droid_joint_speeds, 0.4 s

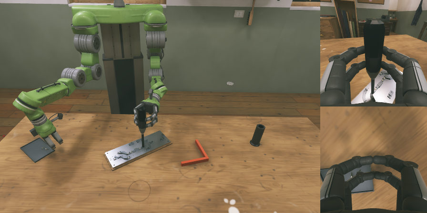R joints 26 6 83 13 61 -141 -5, 505 -380 43, -7 15 -99, 82 57 3, 0, tips 18 -7 130, 18 6 130, -18 7 131, -18 -6 130. L joints -9 -46 74 79 54 -36 57, 588 27 176, 86 -50 -11, -50 -87 0, 27, tips 19 21 146, 18 -22 146, -18 -21 145, -18 21 146. Torso joints 571. Base. Camera 1292 -64 717, -81 20 -55, 23 97 1

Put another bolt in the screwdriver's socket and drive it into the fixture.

[-0.09, -0.20, 0.21, 0.07, -0.03, 0.04, 0.75, 1.00, 0.000, 0.000, 0.000, 0.000, 0.000, 0.000, 0.000, 0.000, 0.000, 0.000, 0.000, 0.000, 0.00, -0.03, 0.07, 0.00, -0.04, -0.04, 0.07, 0.91, 0.000, 0.000, 0.000, 0.000, 0.000, 0.000, 0.000, 0.000, 0.000, 0.000, 0.000, 0.000, -0.022, 0.000, 0.000, 0.000]
